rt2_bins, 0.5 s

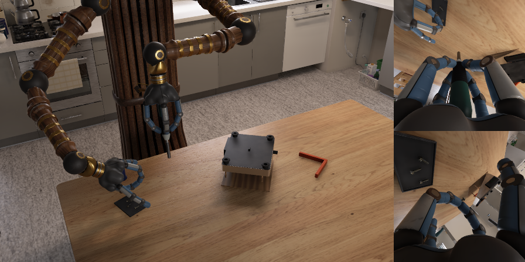R 636 -304 871, -1 79 -62, 23 61 76, 0, tips 0 -7 163, 116 0 177, 0 8 163, -115 0 177. L 646 -181 1090, 15 -1 -99, -96 23 -15, 26, tips 0 22 178, 23 0 178, 0 -23 179, -22 -1 178. Base. Camera 1850 -609 1832, -78 36 -51, 44 90 -4

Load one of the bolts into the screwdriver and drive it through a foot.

0 134 139 141 162 185 100 255 128 128 128 128 128 128 128 127 127 128 128 128 128 128 128 128 128 128 241 128 128 128 128 128 128 128 128 128 128 128 128 128 128 128
